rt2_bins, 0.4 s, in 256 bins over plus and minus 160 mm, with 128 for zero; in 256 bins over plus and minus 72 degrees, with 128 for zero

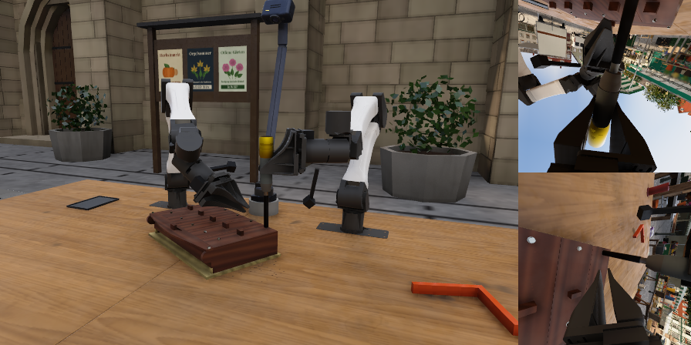R 321 72 113, 4 79 -61, -4 62 79, 12. L 320 124 209, 45 -89 0, 89 45 -2, 29. Camera 1119 433 368, -91 -37 -19, -38 93 1

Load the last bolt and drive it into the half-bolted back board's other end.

0 128 128 128 128 128 128 215 128 128 127 128 128 128 172
